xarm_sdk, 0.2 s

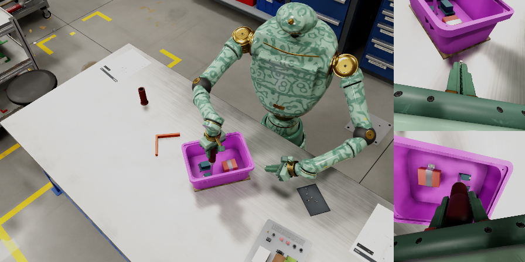R 580 -165 190, 3 -4 -100, 90 -42 4, 35. L 478 73 83, 0 -84 -54, -100 1 0, 2. Base. Camera 1448 302 1521, -55 -34 -76, -47 88 -6
right.set_servo_cartesian([579.8, -165.2, 190.5, 177.4, 1.3, 64.8])
right.set_gripper_position(268)
left.set_servo_cartesian([477.9, 73.0, 83.1, -180.0, -57.3, -90.3])
left.set_gripper_position(13)
base.move(0.0, 0.0, 0.0)

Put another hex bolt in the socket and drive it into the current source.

right.set_servo_cartesian([579.7, -165.1, 186.8, 177.7, 1.0, 64.8])
right.set_gripper_position(172)
left.set_servo_cartesian([478.3, 72.9, 82.8, -180.1, -57.3, -90.3])
left.set_gripper_position(2)
